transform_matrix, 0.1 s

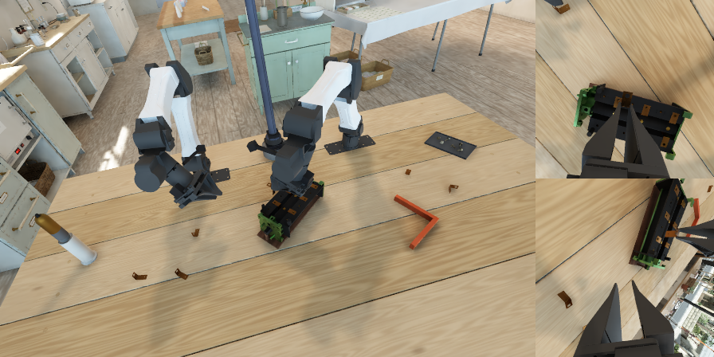R 282 -240 132, 33 52 -79, 21 77 60, 23. L 304 -67 129, -11 -23 -97, -67 74 -10, 13. Camera 820 -148 682, -70 9 -70, 23 97 -11
right matrix: -0.922 0.206 0.328 0.282 0.358 0.774 0.522 -0.240 -0.146 0.599 -0.788 0.132; gripper: 0.023
left matrix: -0.738 -0.665 -0.114 0.304 -0.631 0.740 -0.234 -0.067 0.240 -0.101 -0.965 0.129; gripper: 0.013

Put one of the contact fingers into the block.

right matrix: -0.935 0.257 0.242 0.295 0.335 0.864 0.376 -0.269 -0.113 0.433 -0.894 0.115
left matrix: -0.761 -0.634 -0.137 0.311 -0.621 0.773 -0.132 -0.045 0.189 -0.015 -0.982 0.118; gripper: 0.012
